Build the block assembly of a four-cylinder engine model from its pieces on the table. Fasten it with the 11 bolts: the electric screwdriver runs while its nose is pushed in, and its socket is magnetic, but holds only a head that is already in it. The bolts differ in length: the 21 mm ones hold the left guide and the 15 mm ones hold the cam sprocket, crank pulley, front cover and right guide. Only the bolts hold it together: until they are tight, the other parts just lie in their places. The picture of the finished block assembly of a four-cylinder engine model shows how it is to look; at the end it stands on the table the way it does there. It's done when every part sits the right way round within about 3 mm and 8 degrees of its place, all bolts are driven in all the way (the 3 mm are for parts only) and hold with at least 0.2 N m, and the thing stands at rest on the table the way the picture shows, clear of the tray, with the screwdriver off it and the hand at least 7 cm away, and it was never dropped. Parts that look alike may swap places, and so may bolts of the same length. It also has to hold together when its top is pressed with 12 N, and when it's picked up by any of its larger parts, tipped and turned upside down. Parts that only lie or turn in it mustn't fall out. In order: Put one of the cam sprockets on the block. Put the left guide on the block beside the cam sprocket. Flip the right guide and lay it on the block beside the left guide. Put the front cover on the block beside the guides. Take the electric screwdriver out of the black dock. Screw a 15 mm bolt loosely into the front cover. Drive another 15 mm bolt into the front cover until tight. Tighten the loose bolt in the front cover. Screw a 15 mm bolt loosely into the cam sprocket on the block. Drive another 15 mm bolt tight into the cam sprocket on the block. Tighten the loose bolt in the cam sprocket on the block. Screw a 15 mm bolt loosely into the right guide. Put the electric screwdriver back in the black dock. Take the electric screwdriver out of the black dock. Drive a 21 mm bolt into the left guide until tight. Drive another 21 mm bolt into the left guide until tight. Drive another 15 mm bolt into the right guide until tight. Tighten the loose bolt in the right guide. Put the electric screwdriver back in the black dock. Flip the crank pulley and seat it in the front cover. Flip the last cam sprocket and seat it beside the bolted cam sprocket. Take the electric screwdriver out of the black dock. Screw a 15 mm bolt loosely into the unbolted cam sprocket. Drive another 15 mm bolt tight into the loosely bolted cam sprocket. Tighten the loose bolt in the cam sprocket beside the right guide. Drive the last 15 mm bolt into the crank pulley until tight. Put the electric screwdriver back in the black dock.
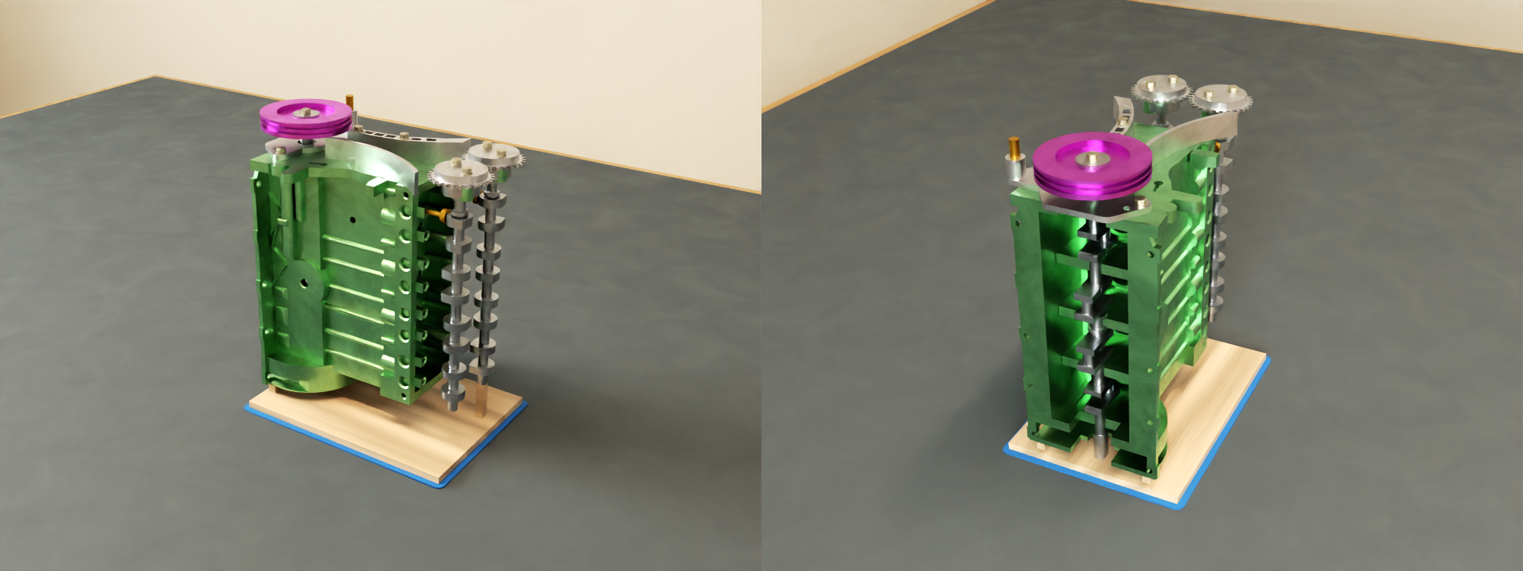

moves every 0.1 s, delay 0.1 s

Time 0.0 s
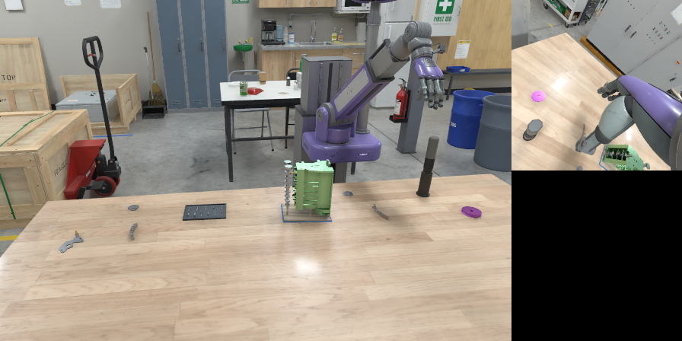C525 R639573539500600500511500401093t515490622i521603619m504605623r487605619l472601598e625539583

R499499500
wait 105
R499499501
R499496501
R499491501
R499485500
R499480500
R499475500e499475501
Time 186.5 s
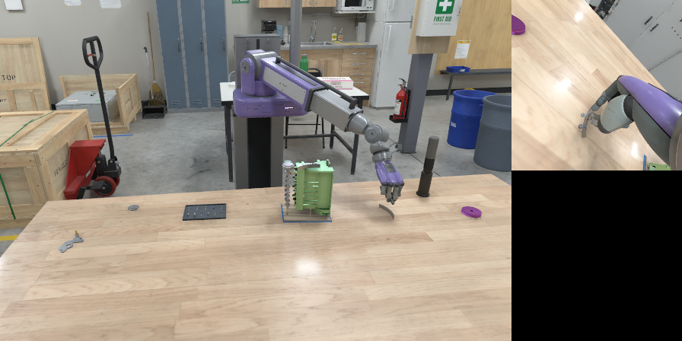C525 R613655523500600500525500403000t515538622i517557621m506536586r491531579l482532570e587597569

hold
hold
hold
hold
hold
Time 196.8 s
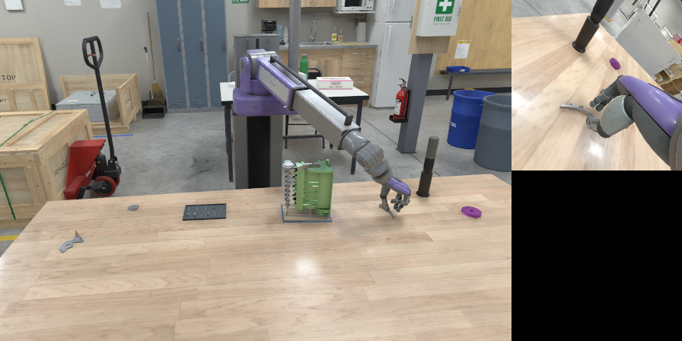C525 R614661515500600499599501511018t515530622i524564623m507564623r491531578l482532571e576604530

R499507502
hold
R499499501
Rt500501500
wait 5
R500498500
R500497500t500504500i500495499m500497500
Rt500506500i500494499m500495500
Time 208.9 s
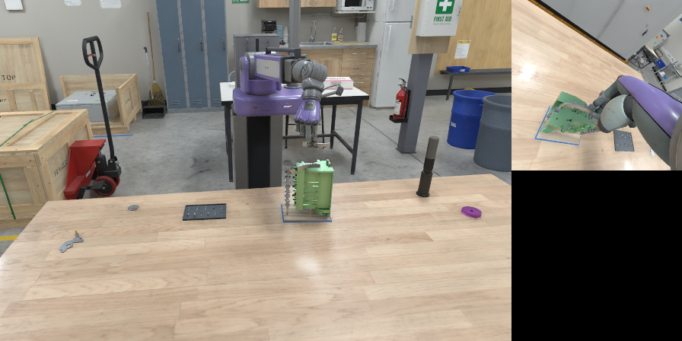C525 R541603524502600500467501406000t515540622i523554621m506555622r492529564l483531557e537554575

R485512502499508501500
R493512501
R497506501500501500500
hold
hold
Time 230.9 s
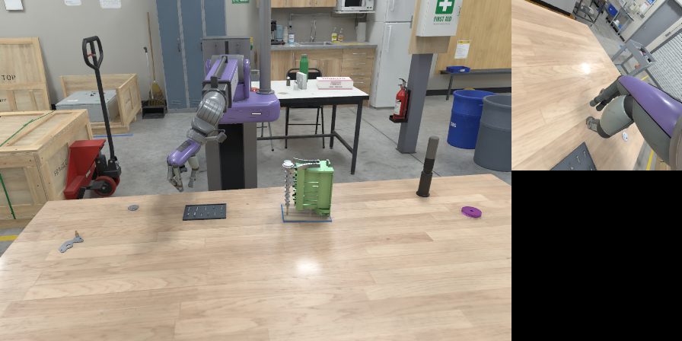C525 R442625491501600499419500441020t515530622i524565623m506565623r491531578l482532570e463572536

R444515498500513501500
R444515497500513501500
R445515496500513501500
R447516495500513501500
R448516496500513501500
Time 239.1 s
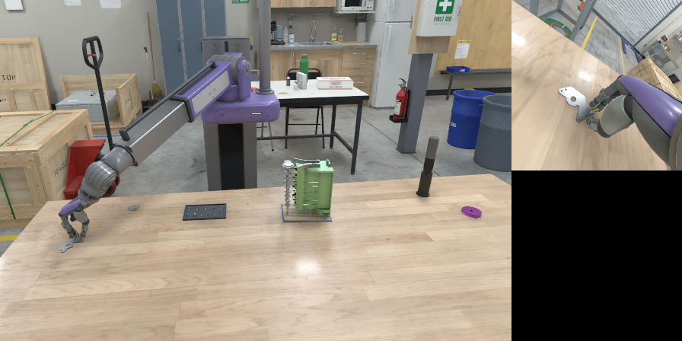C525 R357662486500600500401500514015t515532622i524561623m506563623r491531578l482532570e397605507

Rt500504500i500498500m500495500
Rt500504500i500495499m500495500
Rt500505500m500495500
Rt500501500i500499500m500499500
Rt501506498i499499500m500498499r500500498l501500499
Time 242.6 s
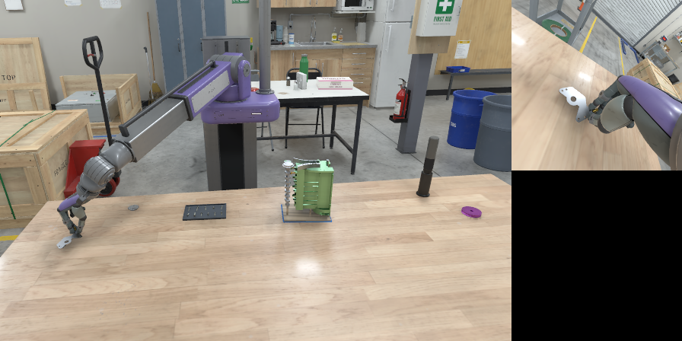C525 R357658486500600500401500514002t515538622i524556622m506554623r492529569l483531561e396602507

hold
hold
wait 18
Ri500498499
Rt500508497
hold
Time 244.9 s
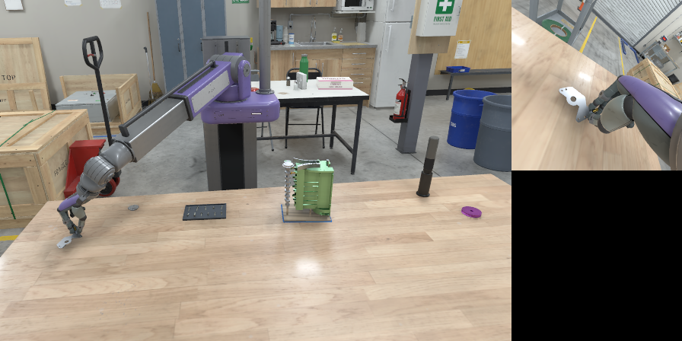C525 R357658486500600500401500514002t515538622i524556622m506554623r492529569l483531561e396602507

Ri499497499
hold
hold
hold
hold
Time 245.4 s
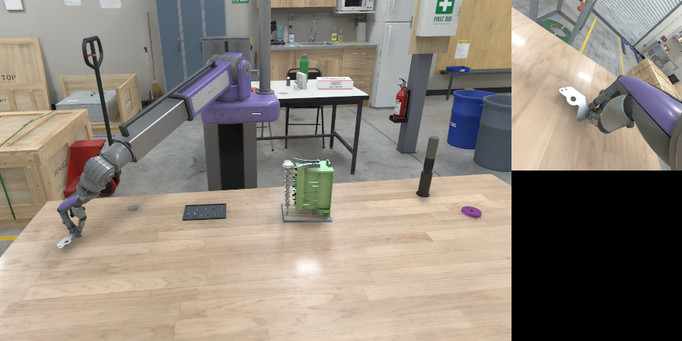C525 R357658486500600500401500514002t515539622i524557622m506554623r492529569l483531561e396602507

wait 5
R501498501
R503493500500499500500
R506487500500497500500
R515484500500493499500t501507498
R527484500500488498500
R535485500500485498500
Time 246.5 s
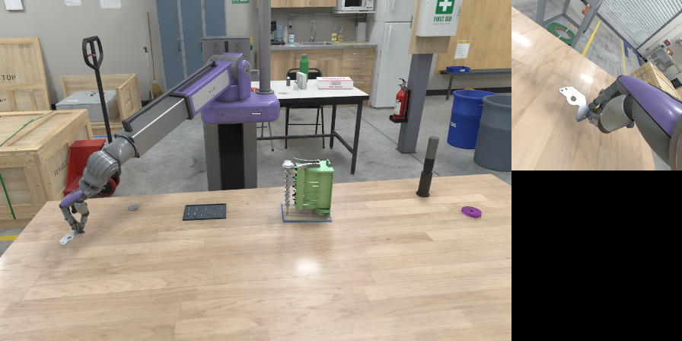C525 R363653485501600500400501505002t515539622i524557622m506554623r492529569l483531561e401597510

R538485502500483498500
R538485503500483497500t500507497
R538484502500483497500
R538483502500483498500
R538483502500483498500
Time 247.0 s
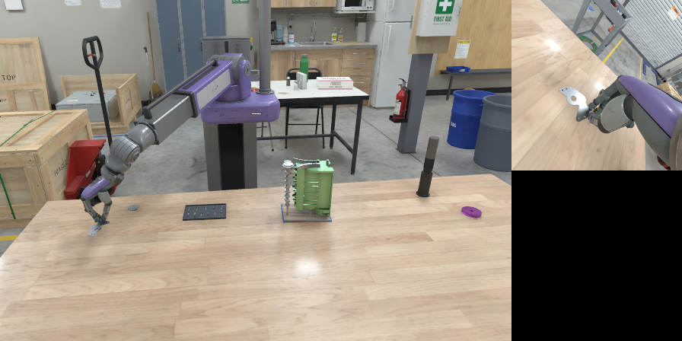C525 R380647486504600501402504478001t515539622i524557622m506554623r492529569l483531561e413591517

R538484502500483498500
R538486502500482497500i499496499
R538487502500482498500
R536486503500483498500t500506498
R536485504500483498500
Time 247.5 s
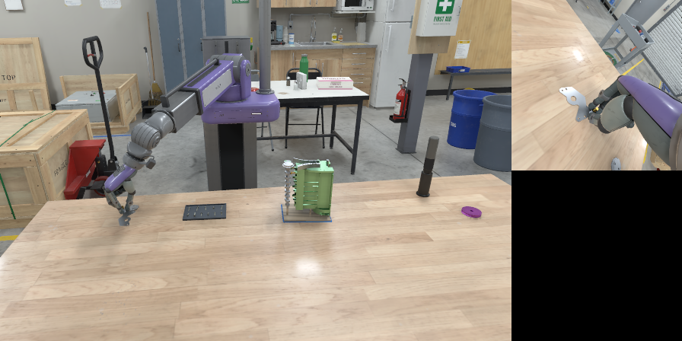C525 R401639487506600503415507448001t515539622i524557622m506554623r492529569l483531561e428582526

R537484505500483498500
R536485505500483498500
R536486505500482498500
R535486504500482498500
R536485504500483498500
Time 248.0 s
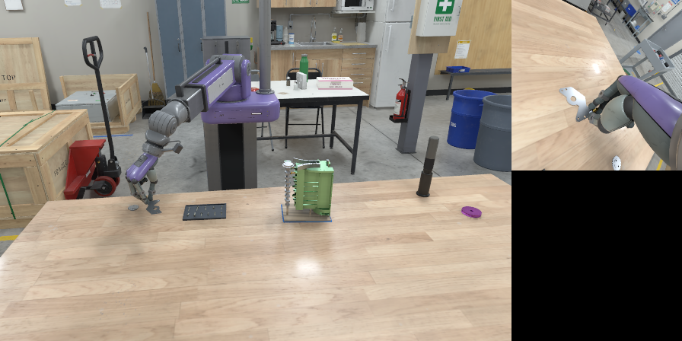C525 R417632489507600505433509427002t515539622i524557622m506554623r492529569l483531561e436577532

R536485504500483498500
R536485505500483498500
R537486505500482498500
R537486505500483498500
R538486504500482498500
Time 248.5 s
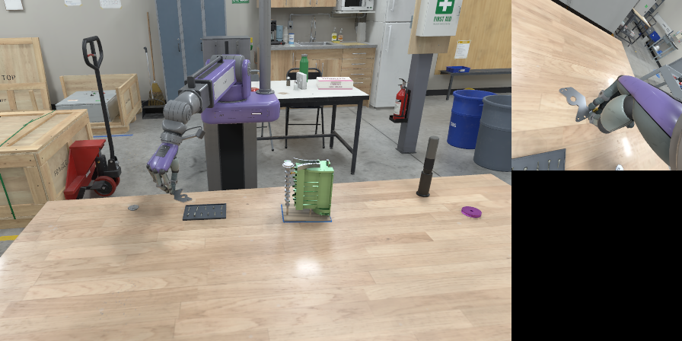C525 R437625491507599508460510409002t515539622i524557622m506554623r492529569l483531561e447570538

R536486504500483498500
R537487504499483498500
R536487504499483498500
R537486503500482498500
R536486503500482498500
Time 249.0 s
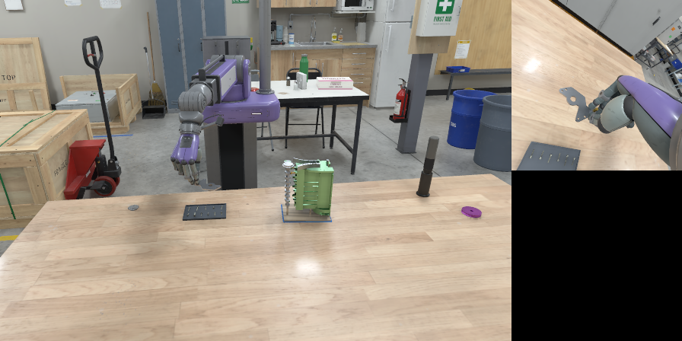C525 R456618493506599509489509401002t515539622i524557622m506554623r492529569l483531561e456565541

R537488503500483497500
R537489502499483497500
R537488502499483498500
R536488502500482498500
R537489503500482498500
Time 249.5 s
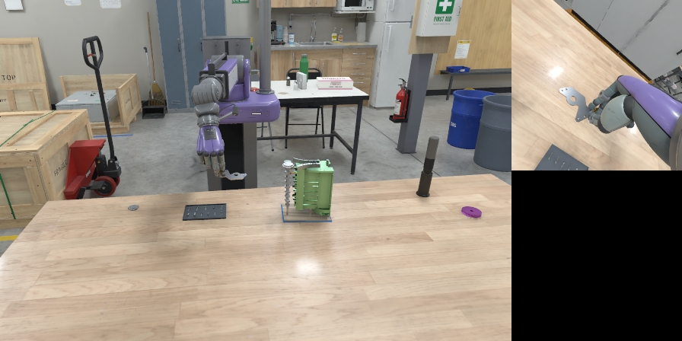C525 R475613494505599510519509402002t515539622i524557622m506554623r492529569l483531561e464560540

R537490503500483498500
R537491503500483498500
R537492503500483498500
R538492504500482498500
R537492505500483498500
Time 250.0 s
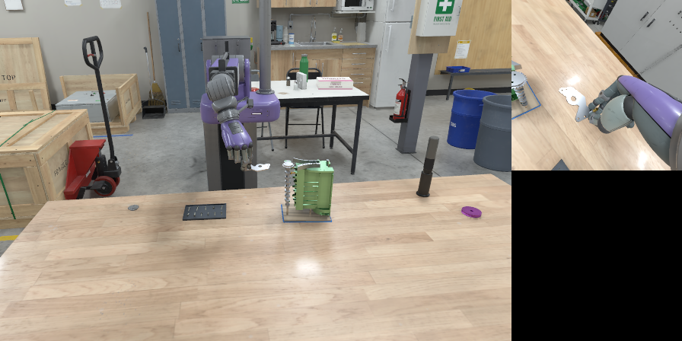C525 R494608495504599511548508412002t515539622i524557622m506554623r492529569l483531561e474557537

R536492505500483499500
R535492505499482499500
R535493504499482499500
R535495505500483498500
R535496506500483498500
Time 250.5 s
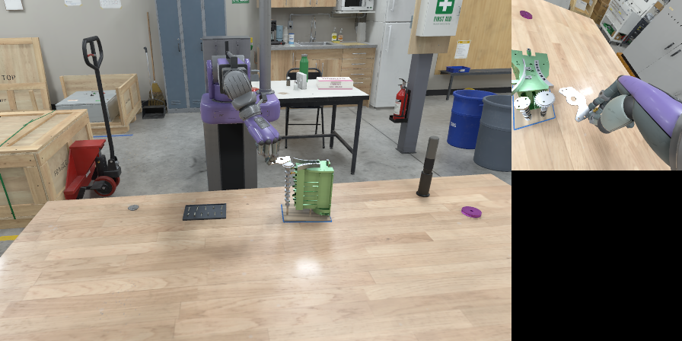C525 R510605497501599510570506429001t515539622i524557622m506554623r492529569l483531561e483555534

R534496506499483499500
R534496507499483499500
R534496508499483499500
R533496509499483499500
R532497509499483499500
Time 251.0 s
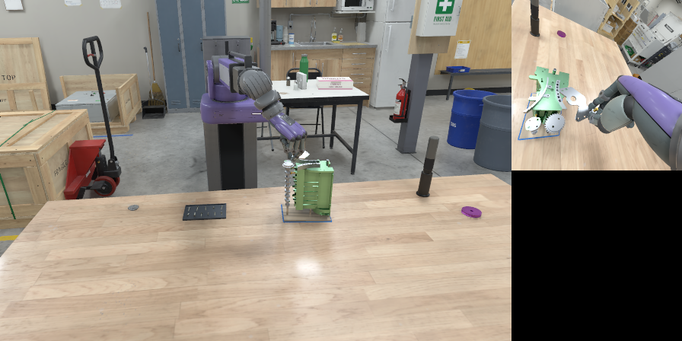C525 R529604500499600509589505455001t515539622i524557622m506554623r492529569l483531561e497554530

R532498509499482499500
R532499510498482499500
R531499510498483498500
R531499510498483498500
R531500511499483498500
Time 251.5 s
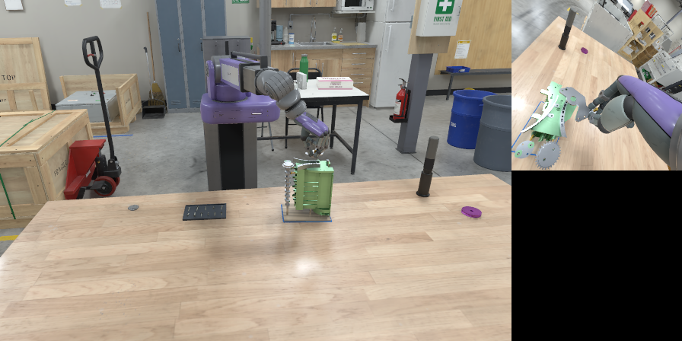C525 R546604505498600505599502484001t515539622i524557622m506554623r492529569l483531561e510554527

R529501511499484498500
R521505508499488498500
R512510505499492499500
R505510502
hold
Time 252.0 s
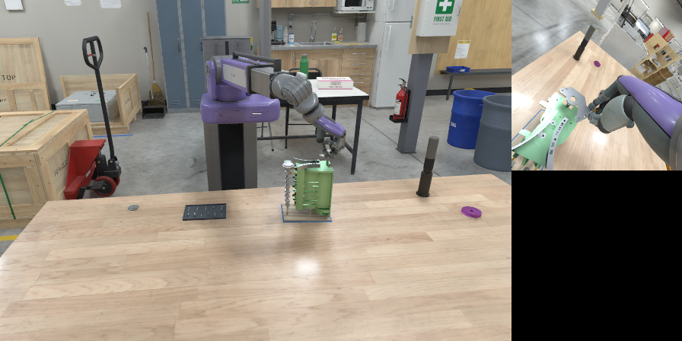C525 R556607508499600503600501502001t515539622i524557622m506554623r492529569l483531561e519557525

R499500501
hold
Rm500496498
hold
hold
Rm499497499
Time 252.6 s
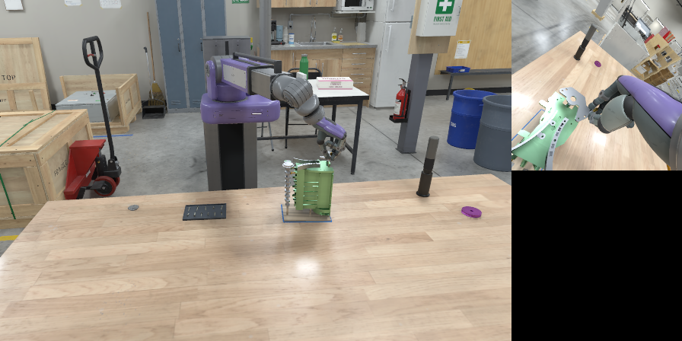C525 R556607508499600503600501502001t515539622i524557622m507554623r492529569l483531561e519558525

hold
hold
hold
Ri499495499
hold
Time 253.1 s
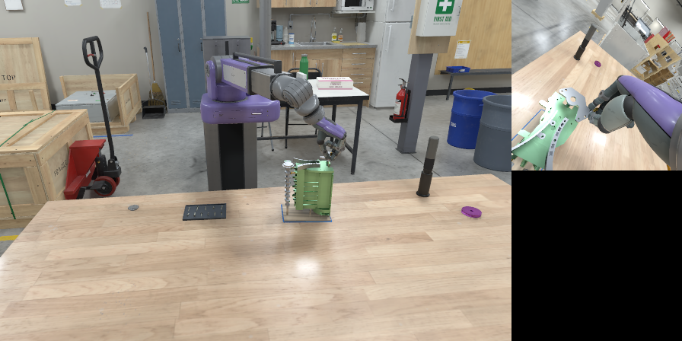C525 R556607508499600503600501502001t515539622i524557622m506553623r492529569l483531561e519558525

hold
hold
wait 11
Rm500499499
hold
hold
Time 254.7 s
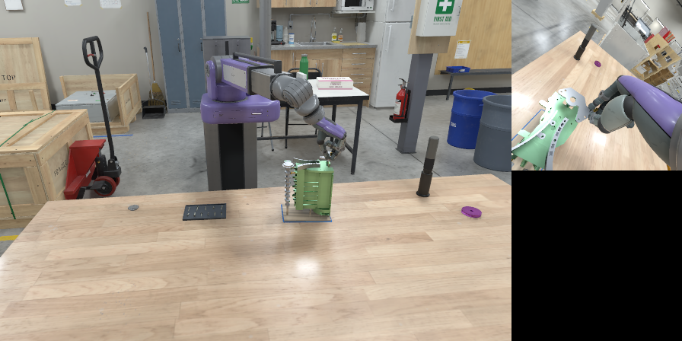C525 R556607508499600503600501502001t514539622i524556622m506553622r492529569l483531561e519558525

Rt501506498
R499501500501499499500
R499504500502498498500
R498507499503497498500
R498507499503497498500
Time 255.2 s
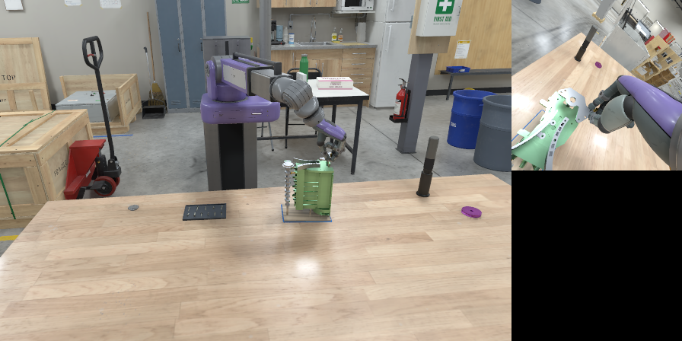C525 R556609508501600505600499504001t514539622i524556622m506553622r492529569l483531561e518560523

R498505499503498498500
R499503500
R499502501
R499501501
R499500501
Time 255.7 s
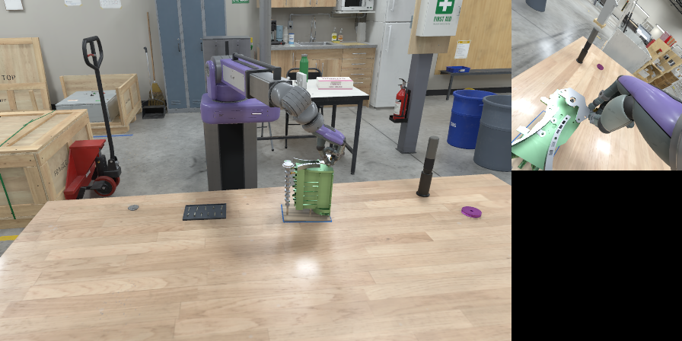C525 R556611507502600508600497506001t514539622i524556622m506553622r492529569l483531561e518562521

R499500500
hold
R499500501
R499501501t502507498
hold
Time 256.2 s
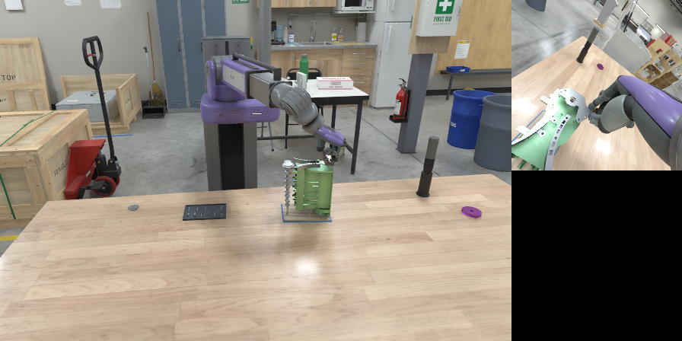C525 R556612507502600508600497506001t514539622i524556622m506553622r492529569l483531561e518562521

R499501501i498495499
hold
R498501501
R498501500
Rm501499500
